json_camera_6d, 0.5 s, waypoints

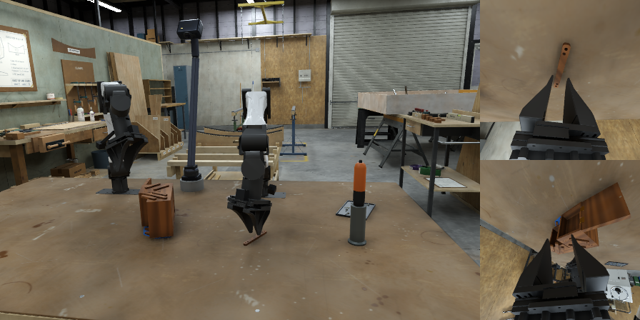R -379 27 1087, 30 94 -17, 43 3 90, 39. L 43 196 942, -14 99 -1, 78 10 -62, 25. Camera 419, -3 -98 -21
{"right": {"position": [-0.379, 0.027, 1.087], "rotation": [-0.852, 0.342, 0.397, 0.430, 0.025, 0.902], "gripper": 0.039}, "left": {"position": [0.043, 0.196, 0.942], "rotation": [0.611, 0.096, 0.786, 0.779, 0.102, -0.619], "gripper": 0.025}}

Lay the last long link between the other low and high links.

{"right": {"position": [-0.455, 0.015, 1.098], "rotation": [-0.442, 0.485, 0.755, 0.832, -0.095, 0.547], "gripper": 0.039}, "left": {"position": [0.043, 0.208, 0.949], "rotation": [0.612, 0.072, 0.788, 0.780, 0.110, -0.616], "gripper": 0.025}}
